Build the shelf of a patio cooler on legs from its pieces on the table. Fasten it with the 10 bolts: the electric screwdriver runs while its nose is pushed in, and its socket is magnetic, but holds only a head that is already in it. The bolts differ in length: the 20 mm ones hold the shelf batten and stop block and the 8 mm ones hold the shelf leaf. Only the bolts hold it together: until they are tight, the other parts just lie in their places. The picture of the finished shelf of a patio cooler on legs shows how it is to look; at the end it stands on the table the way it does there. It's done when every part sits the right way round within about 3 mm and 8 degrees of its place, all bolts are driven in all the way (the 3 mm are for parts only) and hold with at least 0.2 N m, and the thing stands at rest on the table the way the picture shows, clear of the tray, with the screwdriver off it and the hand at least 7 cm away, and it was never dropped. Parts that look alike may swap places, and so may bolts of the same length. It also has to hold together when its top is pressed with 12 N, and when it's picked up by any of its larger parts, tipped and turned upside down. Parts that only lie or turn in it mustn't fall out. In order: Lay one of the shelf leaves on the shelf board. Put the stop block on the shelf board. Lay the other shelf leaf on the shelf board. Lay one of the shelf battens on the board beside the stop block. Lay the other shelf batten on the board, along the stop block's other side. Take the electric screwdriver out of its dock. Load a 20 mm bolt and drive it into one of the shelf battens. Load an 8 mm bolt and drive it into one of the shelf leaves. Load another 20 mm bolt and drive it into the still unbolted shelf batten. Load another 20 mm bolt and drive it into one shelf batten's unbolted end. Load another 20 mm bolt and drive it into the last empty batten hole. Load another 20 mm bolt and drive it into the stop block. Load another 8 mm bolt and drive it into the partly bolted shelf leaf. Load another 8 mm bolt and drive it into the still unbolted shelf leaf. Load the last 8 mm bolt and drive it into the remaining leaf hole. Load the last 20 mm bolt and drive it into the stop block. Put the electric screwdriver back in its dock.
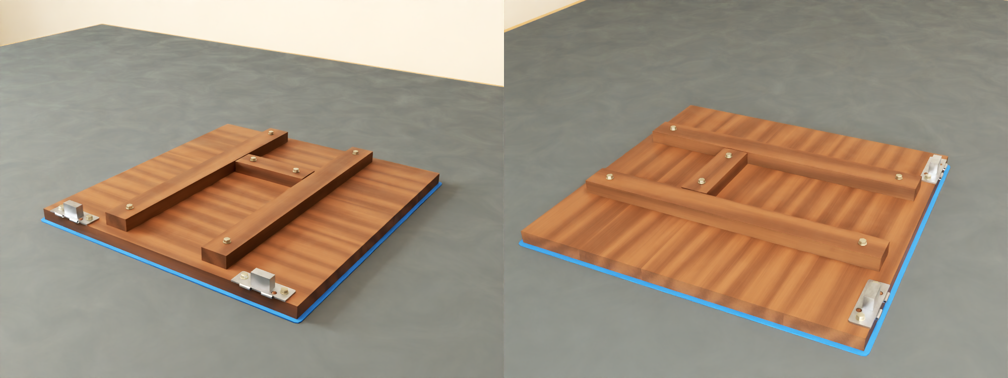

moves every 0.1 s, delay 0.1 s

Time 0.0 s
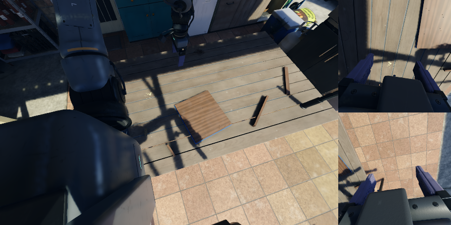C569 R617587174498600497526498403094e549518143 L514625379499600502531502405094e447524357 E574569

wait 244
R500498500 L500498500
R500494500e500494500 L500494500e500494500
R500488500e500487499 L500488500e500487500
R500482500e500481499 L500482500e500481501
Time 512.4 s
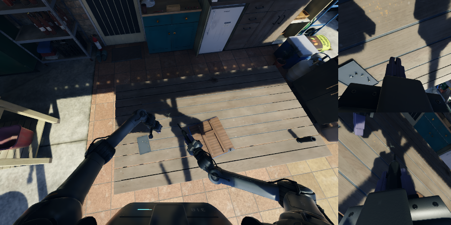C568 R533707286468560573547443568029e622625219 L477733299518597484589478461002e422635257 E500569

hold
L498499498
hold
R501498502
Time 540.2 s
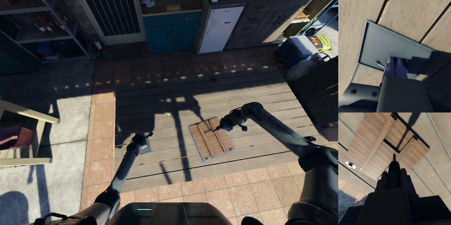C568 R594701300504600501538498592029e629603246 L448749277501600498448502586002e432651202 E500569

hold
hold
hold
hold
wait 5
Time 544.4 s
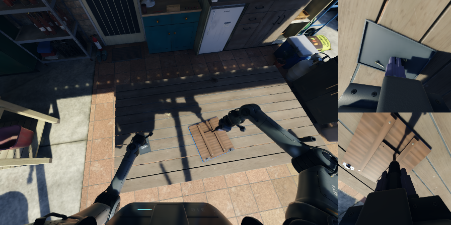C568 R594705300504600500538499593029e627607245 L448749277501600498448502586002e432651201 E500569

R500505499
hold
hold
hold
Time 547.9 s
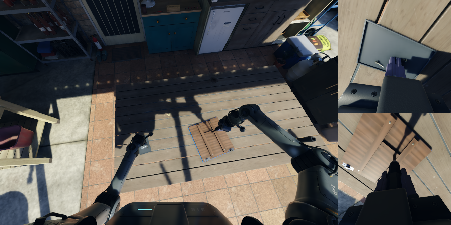C568 R594705300504600500538499592029e627607245 L448749277501600498448502586002e432651201 E500569

hold
hold
hold
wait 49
R500503499 L500501499
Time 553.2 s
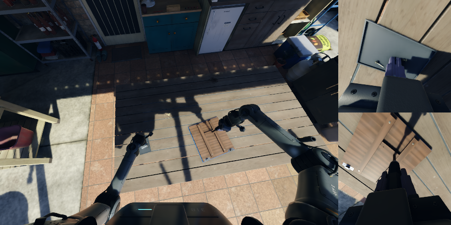C568 R594706300504600500538499592029e627607245 L448749277501600498448502586002e432651201 E500569

R500493500 L500493499500500500500
R498483501502500501500 L502483501501502500500
R490477507509501503500 L508478508503510500500
R480476511515501506500 L516480514504518500500
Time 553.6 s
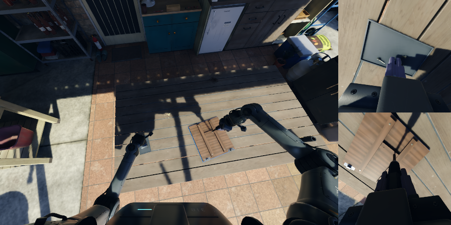C568 R592699301502600506539494592029e630604242 L449743278501600500454500589002e431650199 E500569

R471485509518501508500 L519486517505521500500
R466494505519501509500 L519491517505521500500
R463498500519501508500 L519493516505521499500
R465500496519501507500 L519494516505521498500e493500514
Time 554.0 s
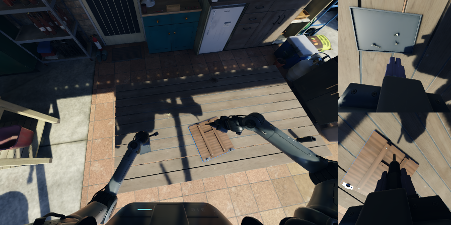C568 R577696304491594534542473587029e635603232 L457738286502600507485493599002e428650204 E500569

R466502491517501507500 L519494516505521498500
R466504489515501507500 L519494516505521498500
R467504487513501506500 L520495516504520497500
R467505484512501505500 L520494516504521496500
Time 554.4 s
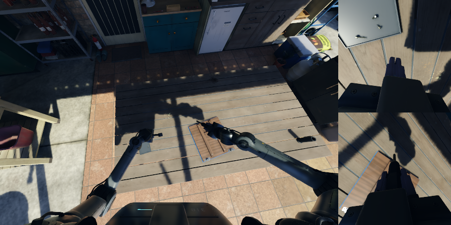C568 R563698299483582554547458578029e635606223 L466736294509599513516486598002e426650210 E500569

R466506482512501505500 L522494516504522496500
R465508479512501505500 L522494516504523496500
R464508477513501504500e480530485 L524492518504524495500e503498525
R463509475513501504500 L525492519504526494500
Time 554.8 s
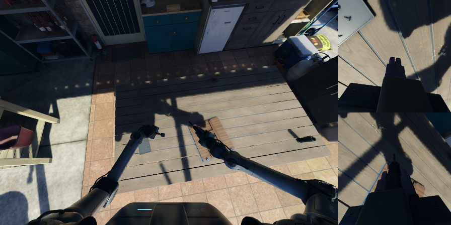C568 R549701292479571567551450570029e631614218 L474733301518597514544479587002e428650216 E500569

R462509473512501504500 L526492519503527494500
R461510470512501504500 L528492518503527494500
R461510469512501504500 L525493516502525494500
R460511468511501504500 L520495513501522494500
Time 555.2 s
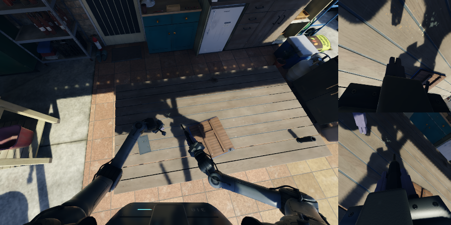C568 R531707278476555580556440557029e615632207 L488730310533594507575469558002e432647235 E500569

R462511469511501504500 L515501509500515496500
R463511471510500503500 L511506506500508498500
R464511476509500503500 L506505503
R467511484508501503500e461517491
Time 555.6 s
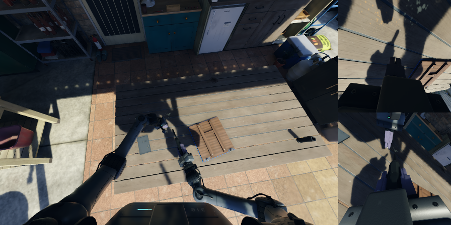C568 R514712266474540588560435547029e597643198 L493731314538593502582465546002e436644243 E500569

R475510497
R487508508502500501500 L500500500
R496504509
hold
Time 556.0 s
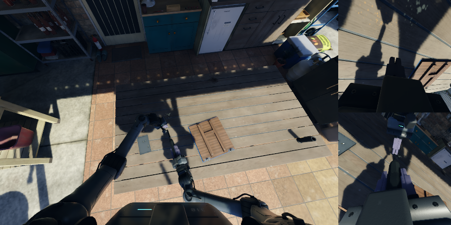C568 R507715267474536590561434544029e588646199 L493731314538593502582465546002e436644243 E500569

hold
hold
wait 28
L500500499
L499498495
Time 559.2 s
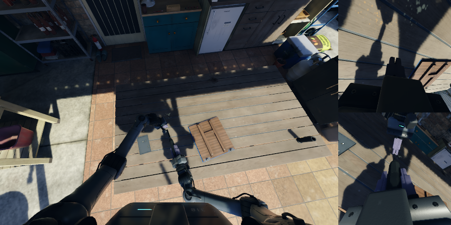C568 R507715267474536590561434544029e588646199 L493731313538593502582465546002e436644243 E500569

L499495490
L499496491
L500498495
L501498498
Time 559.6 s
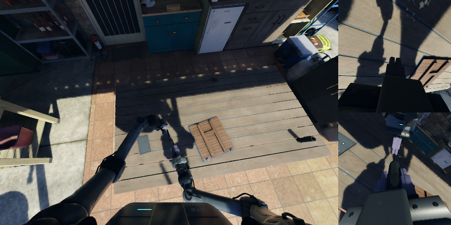C568 R507715267474536590561434544029e588646199 L492729310538593502582465546002e434646239 E500569

hold
hold
hold
hold
L500500500
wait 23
L500499499
L501499498
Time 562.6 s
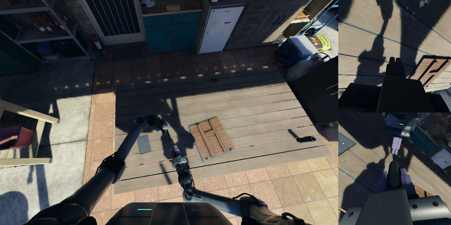C568 R507715267474536590561434544029e588646199 L493729310538593502582465546002e434646238 E500569

L501499497
L501499496
L501498495
hold
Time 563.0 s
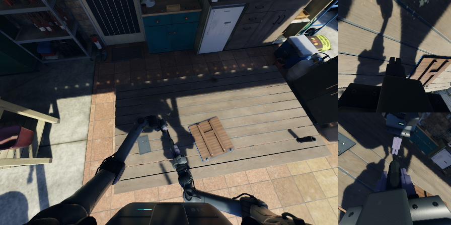C568 R507715267474536590561434544029e589646199 L493728309538593503582466546002e434647237 E500569

L502499497
R500500503498503506500
R500501503494507518500
R500501503490512529500
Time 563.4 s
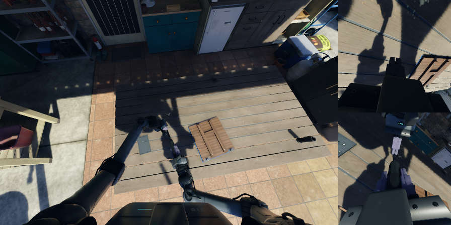C568 R507715267474536590567440544029e589646197 L493728309537593503582466546002e434647237 E500569

R500500502487515537500
R500500502486517541500
R500500503486517542500e496499489
R500500503485517543500
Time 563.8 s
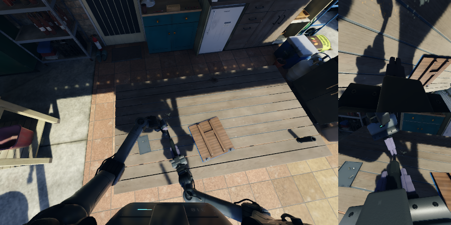C568 R506714267472538588595495532029e587645191 L493728308537593503582465546001e434647237 E500569

R501500503485517543500
R501501502487516539500
R500500501489514532500 L501500499
R500500502492510522500
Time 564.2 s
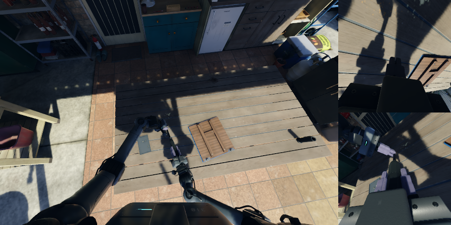C568 R506712268469538587583555505029e585644185 L493728308538593503582465546002e434647237 E500569

R501500502497505510500
L501500498
L501499498
hold
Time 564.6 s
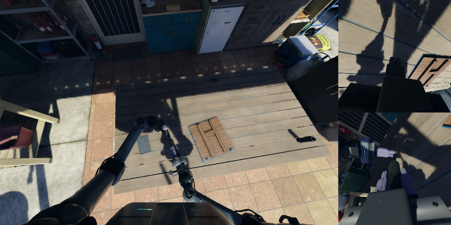C568 R506712268469538587574567497029e585644184 L493728308538593503582465546002e434647237 E500569

R500500502
hold
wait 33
L500501498499501500515
L500501498499501500508
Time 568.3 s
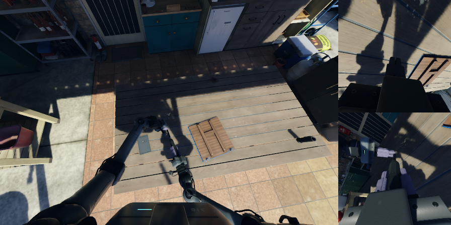C568 R506712268469539587574567497029e585644184 L493728308537593503582466546002e434647237 E500569

L501500499
hold
hold
hold
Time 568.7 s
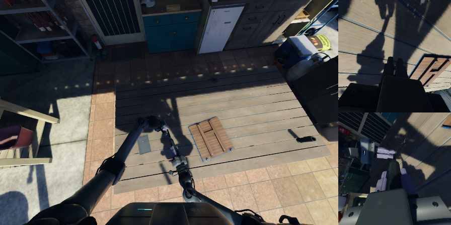C568 R506712268470538587575567496029e585644184 L493728308537593502582466546010e434647237 E500569

R501499499 L500498499
R505496492500499500500e510497499 L496493498500503500500
R511493485498496499500 L491489496500508501500
R525493487494488497500 L487494493500517502500e490494513
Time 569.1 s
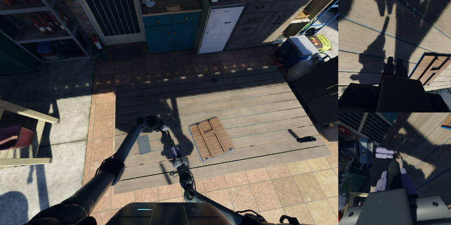C568 R508711265468540586575566497029e590642184 L491726307537593500585466541010e433646237 E500569

R538492495490479495500 L485501490500526503500
R546490501489473493500 L484504489501531504500
R547490500489471491500 L482505488501532504500
R549491498489471489500 L479506487501532504500
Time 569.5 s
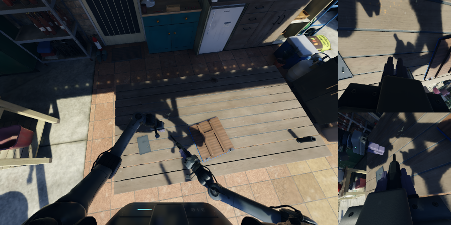C568 R527707262445558561580559516029e623624197 L485727303529595487596471501010e429643246 E500569

R550492498489471488500 L480505488502532504500
R551491498491472487500 L481504489502533504500
R552490498493472486500 L481504490502533504500
R553490498494471485500 L481505490503532503500
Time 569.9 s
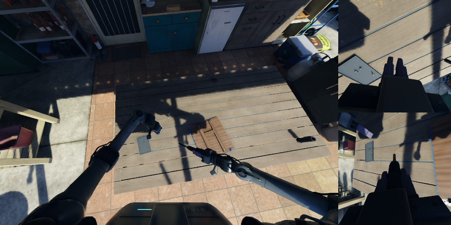C568 R549704260440576525577547543029e639602212 L477729298515597480585477453010e427639252 E500569

R555490499496471484500 L481505490504532502500
R556489498498472484500 L481505490504532502500
R556488498499472485500 L481505491504532501500
R558489501501471484500 L482505492504532501500
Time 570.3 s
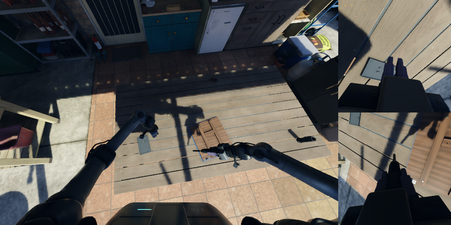C568 R574699259456590498562532572029e643590218 L470731293503598482553483417010e422638252 E500569

R557490503502471484500 L482504492504532500500
R557489504504471485500 L482504491504532499500
R556489505506471486500 L482505490504532499500
R556489506508472486500 L484506490504532499500
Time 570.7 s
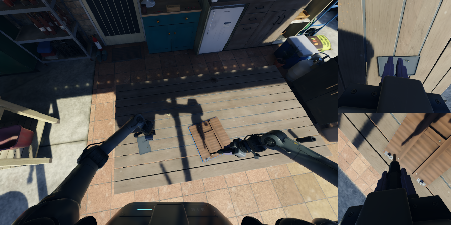C568 R599695260481598490530516594029e644584219 L462733288495599489506489401010e413636250 E500569

R556489507509472486500 L484505492504532498503
R553493506509473488500 L484505492504532497503
R545498504509477491500 L484505492503532497503
R529506502506486495500 L484505491503532497503
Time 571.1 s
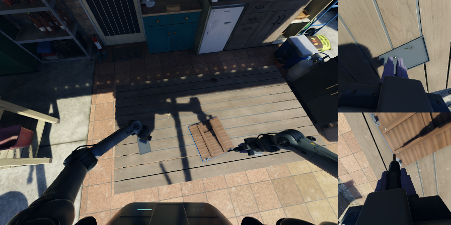C568 R622693262501600501492499600029e646574216 L455735284495600496458495409013e402633248 E500569

R513513501503494498500 L484504491503532496495
R502510501501498499500 L484506492502530496500
L487510493501526497500
L494515496501516498500
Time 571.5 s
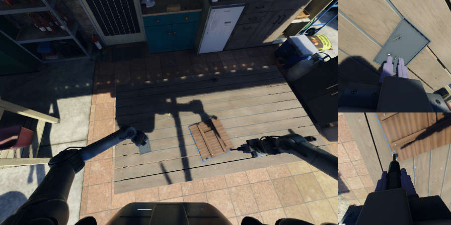C568 R625697262503600503486497599029e646575216 L449737279500600500425500433013e395629246 E500569

L497516498500507499500
L499510499500502499500
hold
hold
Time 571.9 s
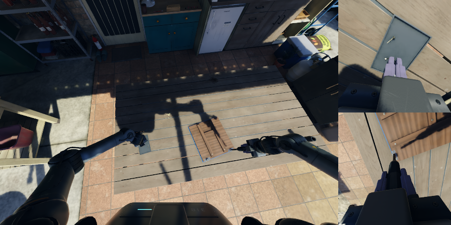C568 R626697262503600503487497599029e646575216 L448743278502600501419502442005e394629246 E500569

hold
hold
hold
hold
hold
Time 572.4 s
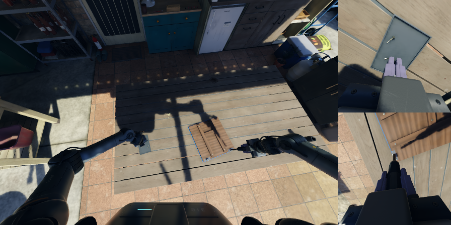C568 R626697262503600503487497599029e646575216 L448743278502600501419502442005e394629246 E500569

hold
hold
hold
hold
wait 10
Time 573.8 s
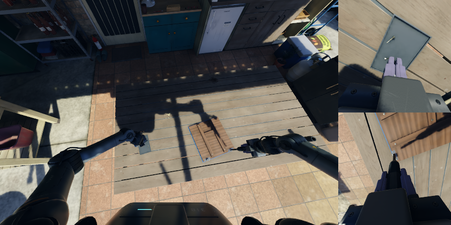C568 R626697262503600503487497599029e646575216 L448743278502600501419502442005e394629246 E500569

hold
hold
hold
hold
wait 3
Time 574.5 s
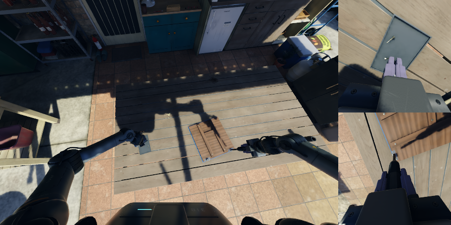C568 R626697262503600503487497599029e646575216 L448743278502600501419502442005e394629246 E500569

hold
hold
hold
hold
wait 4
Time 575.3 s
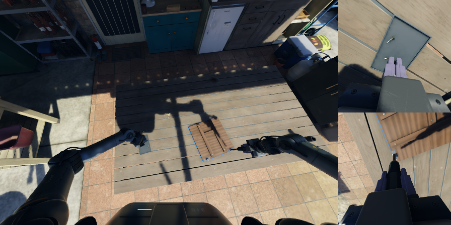C568 R626697262503600503487497599029e646575216 L448743278502600501419502442005e394629246 E500569

hold
hold
hold
hold
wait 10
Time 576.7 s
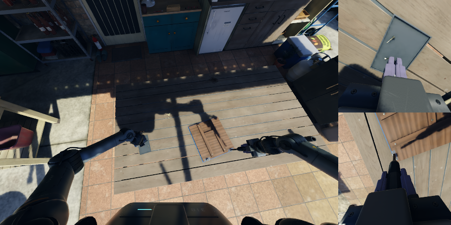C568 R626697262503600503487497599029e646575216 L448743278502600501419502442005e394629246 E500569

hold
hold
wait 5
R500500500 L500501500
R500508499 L501506500
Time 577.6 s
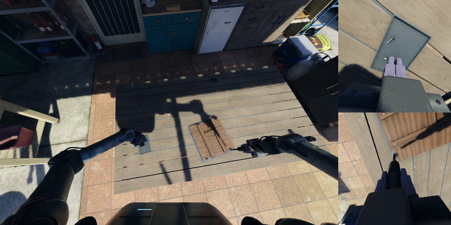C568 R626697262503600503487497599029e646576216 L447743278502600501419502442005e394629246 E500569

R499516497 L501512499
R499517497 L501513499
R499515499 L500511500
R500508500
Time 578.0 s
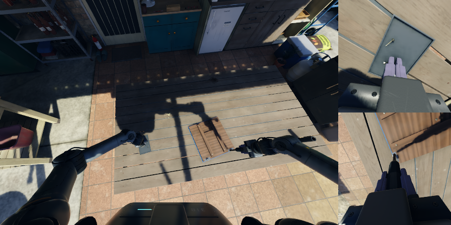C568 R625704262503600503487497599029e645581217 L448748278502600501419502442005e397631246 E500569

R500502500 L500502500
hold
hold
hold
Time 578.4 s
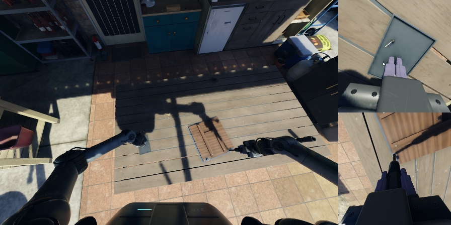C568 R625705262503600503487497599029e645581217 L448748278502600501419502442005e397631246 E500569

hold
hold
hold
hold
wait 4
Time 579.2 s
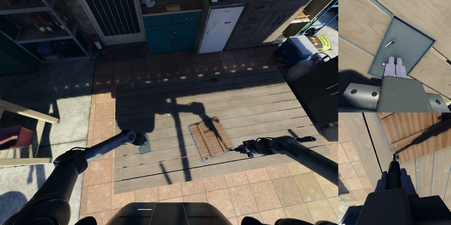C568 R625705262503600503487497599029e645581217 L448748278502600501419502442005e397631246 E500569

hold
L501500499
R501499500 L501502499
L501504499500501500495
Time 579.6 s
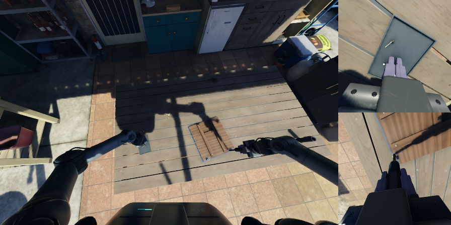C568 R625705262503600503487497599029e645581217 L448749278502600501419502442005e397631246 E500569

R501501500
R500504500 L500501500500500500500
L500501500
hold
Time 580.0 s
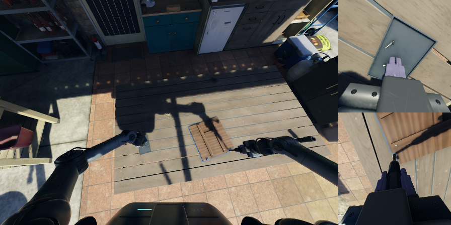C568 R626705262503600503487497599029e645582217 L448749278501600501418502442002e398631246 E500569

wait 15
R499501500
R498501500
R497501501
R497501500
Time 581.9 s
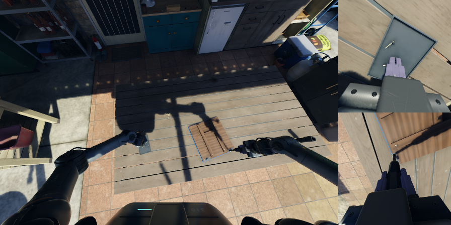C568 R625705262503600503487498599029e645582217 L448749278501600501418502442002e398631246 E500569

R498500500
R499499500
R501500499
hold
